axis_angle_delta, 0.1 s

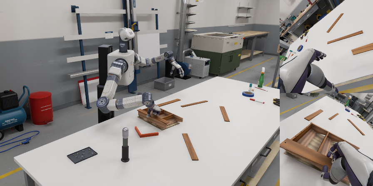R 380 -379 58, -18 16 -97, 62 79 2, 16, tips 16 26 107, 18 69 108, 6 45 63, -10 43 56, -22 42 51. L 500 340 202, 0 0 -100, -94 35 0, 96, tips 15 12 123, 21 -106 124, 4 -106 125, -13 -107 122, -28 -104 102. Base. Camera 619 -2015 815, -19 93 -33, 98 21 3

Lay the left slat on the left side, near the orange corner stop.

right gripper: 1.9; thumb: -0.1 -0.3 0.0; index: -0.1 0.2 0.0; middle: 0.0 0.0 0.0; ring: 0.0 0.0 0.0; little: 0.0 0.0 0.0
base: 0.0 0.0 0.0
